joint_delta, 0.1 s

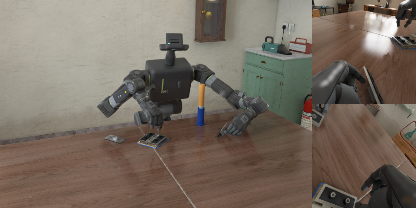R joints 82 45 -35 91 71 -88 -1, 627 -269 95, 0 1 -100, 85 53 0, 13, tips 15 27 125, 15 67 125, 6 43 74, -10 40 66, -22 39 59. L joints 82 22 -37 53 95 -87 -12, 646 108 22, -47 -47 -74, -71 71 0, 28, tips 15 -17 124, 15 -77 126, 6 -44 74, -10 -40 66, -22 -39 60. Torso joints 108. Base. Camera 1877 -649 671, -90 28 -33, 30 95 -2

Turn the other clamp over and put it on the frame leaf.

R500500500500500500500499t501499500i500500500m500500500r500500500l500500500 L485504500528497509513501t500500500i500500500m500500500r500500500l500500500 B500500500
